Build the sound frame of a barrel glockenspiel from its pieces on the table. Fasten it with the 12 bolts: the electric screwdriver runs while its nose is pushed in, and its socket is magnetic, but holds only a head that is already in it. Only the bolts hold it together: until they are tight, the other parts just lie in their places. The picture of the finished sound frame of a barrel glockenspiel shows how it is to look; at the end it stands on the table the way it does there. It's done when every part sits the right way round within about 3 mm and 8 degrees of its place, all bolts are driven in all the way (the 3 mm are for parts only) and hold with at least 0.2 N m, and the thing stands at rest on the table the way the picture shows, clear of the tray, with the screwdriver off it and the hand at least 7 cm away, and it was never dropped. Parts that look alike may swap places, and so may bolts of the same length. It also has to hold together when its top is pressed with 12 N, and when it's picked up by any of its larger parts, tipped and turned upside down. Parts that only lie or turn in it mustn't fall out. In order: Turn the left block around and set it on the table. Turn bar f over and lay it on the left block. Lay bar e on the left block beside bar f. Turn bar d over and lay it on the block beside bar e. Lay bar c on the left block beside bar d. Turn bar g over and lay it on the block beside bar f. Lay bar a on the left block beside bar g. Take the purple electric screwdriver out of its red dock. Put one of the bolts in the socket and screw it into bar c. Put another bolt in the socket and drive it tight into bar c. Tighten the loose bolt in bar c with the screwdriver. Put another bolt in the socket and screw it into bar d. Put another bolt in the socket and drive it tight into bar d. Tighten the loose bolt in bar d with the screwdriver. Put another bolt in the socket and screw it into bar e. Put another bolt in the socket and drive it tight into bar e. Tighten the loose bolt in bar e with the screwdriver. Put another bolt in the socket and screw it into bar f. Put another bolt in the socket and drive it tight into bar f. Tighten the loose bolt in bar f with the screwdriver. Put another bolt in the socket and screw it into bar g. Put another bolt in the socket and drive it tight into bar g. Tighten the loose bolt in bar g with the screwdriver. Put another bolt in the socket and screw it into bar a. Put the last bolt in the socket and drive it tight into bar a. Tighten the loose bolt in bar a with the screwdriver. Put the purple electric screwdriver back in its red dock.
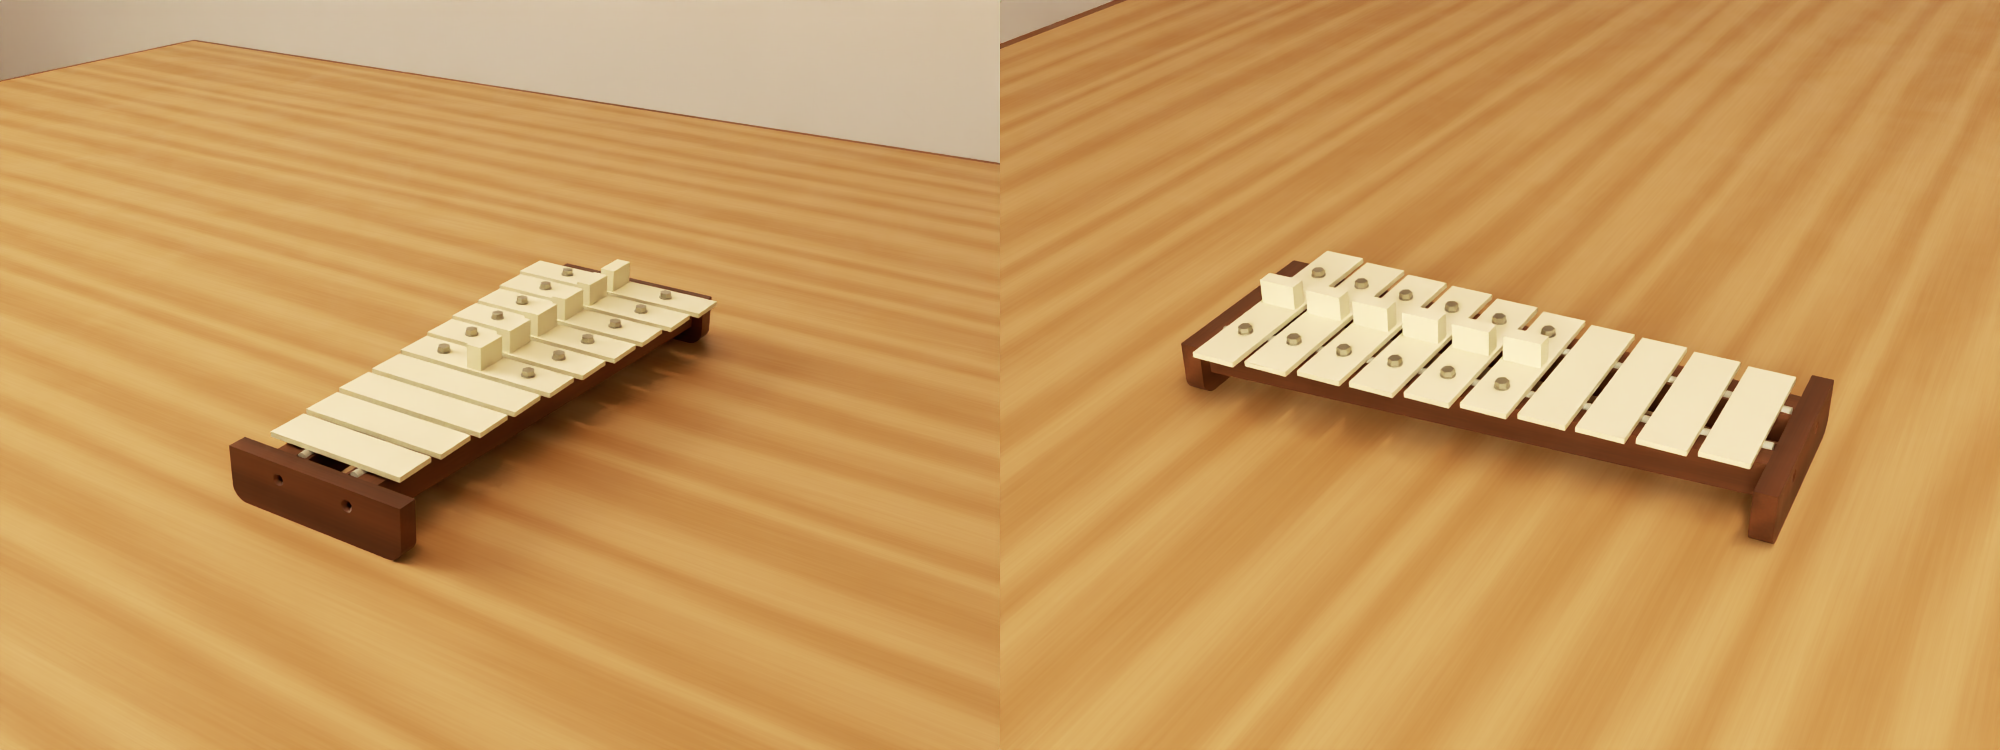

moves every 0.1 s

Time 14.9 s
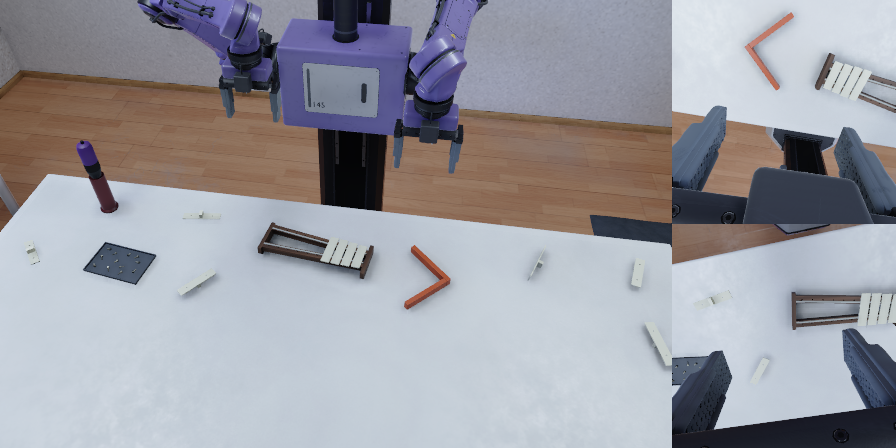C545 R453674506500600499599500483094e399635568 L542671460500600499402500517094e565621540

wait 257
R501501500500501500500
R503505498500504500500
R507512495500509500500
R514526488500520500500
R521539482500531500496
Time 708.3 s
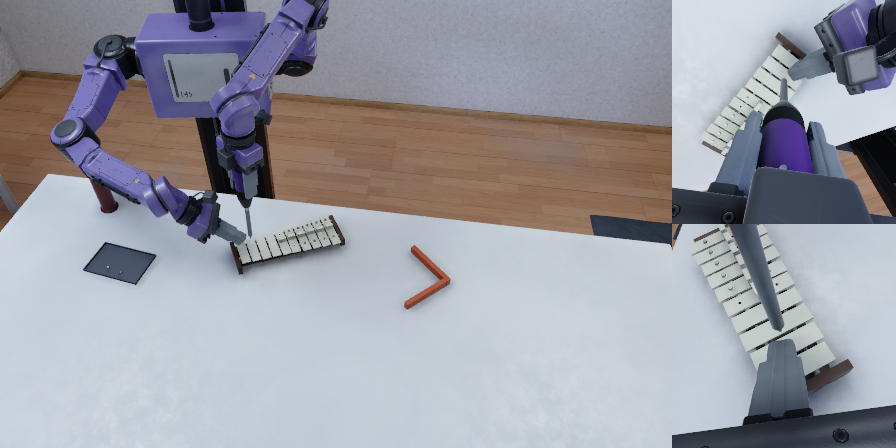C545 R442743477574567501502500400000e336706530 L448702477495600498427498568037e482634554

hold
hold
hold
hold
hold
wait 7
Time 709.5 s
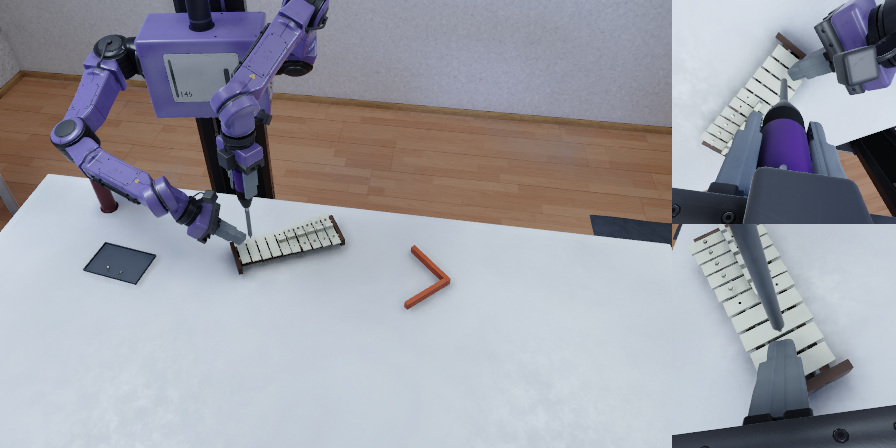C545 R442743477574567501502500400000e336706530 L448702477495600498427498568037e482634554

hold
hold
hold
hold
hold
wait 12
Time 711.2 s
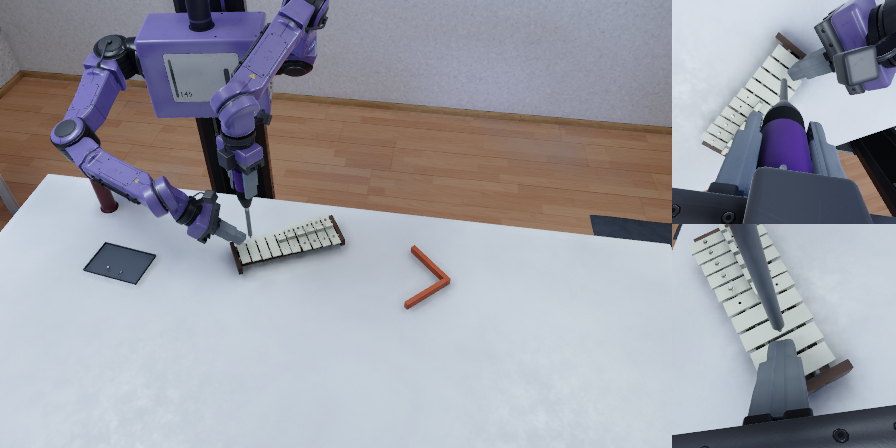C545 R442743477574567501502500400000e336706530 L448702477495600498427498568037e482634554

hold
hold
hold
hold
hold
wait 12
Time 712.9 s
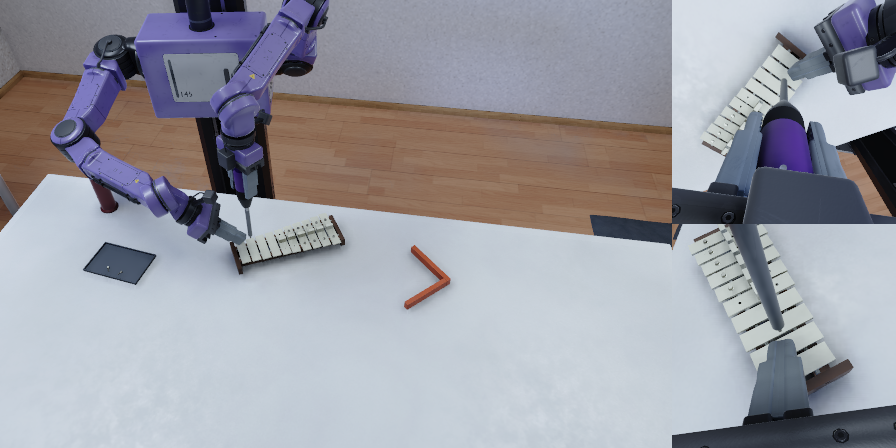C545 R442743477574567501502500400000e336706530 L448702477495600498427498568037e482634554

hold
hold
hold
hold
hold
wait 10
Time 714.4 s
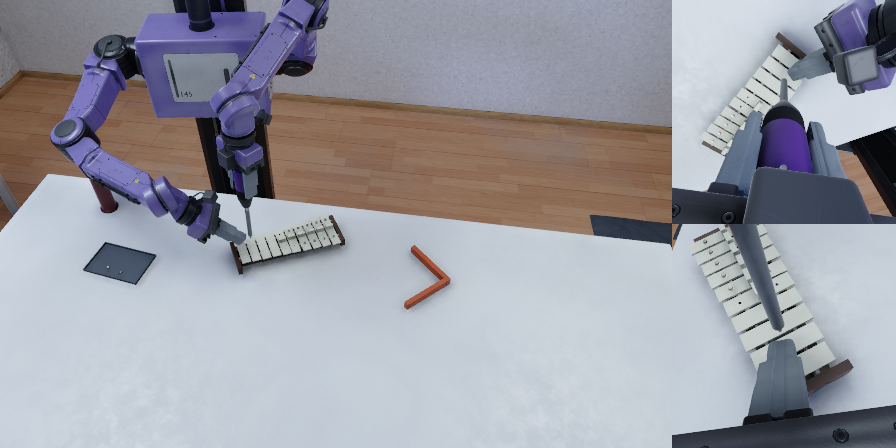C545 R442743477574567501502500400000e336706530 L448702477495600498427498568037e482634554

hold
hold
hold
hold
hold
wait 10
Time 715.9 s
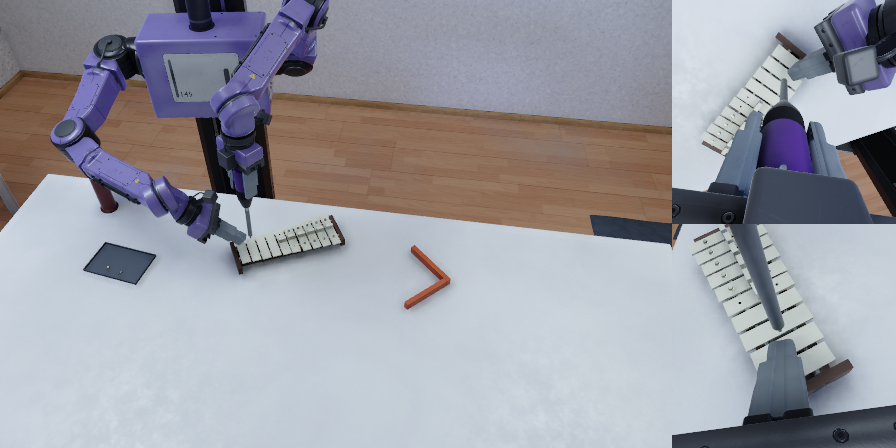C545 R442743477574567501502500400000e336706530 L448702477495600498427498568037e482634554

hold
hold
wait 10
R499500500499500500500 L501499501
R495500499496498501500 L505499501500501500500
R486501497492495504500 L513501501500503499500
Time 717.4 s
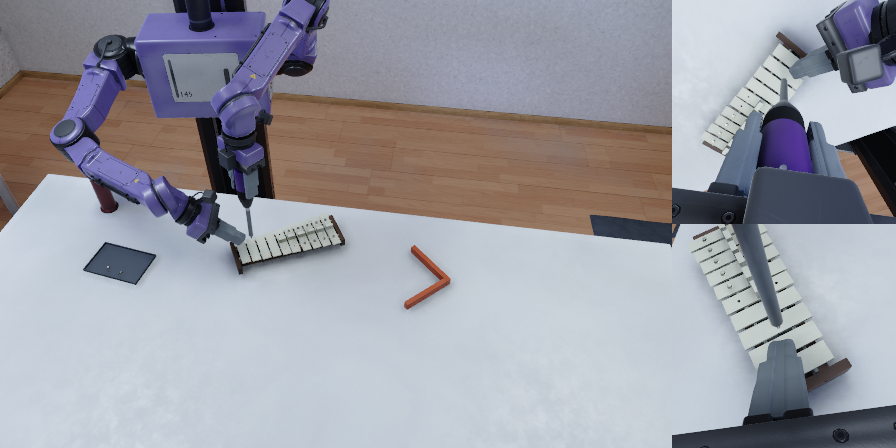C545 R441743477574567500503498400000e336706530 L449702477495600498427498569037e483634554

R469502495482488509500 L530503501500507499500
R451504493472481514514 L547506501500511498500
R436505490464474518509 L555509502500513497500
R430506489461470521500 L552511503500513497500
R427506489461467524500 L537513504500509498500
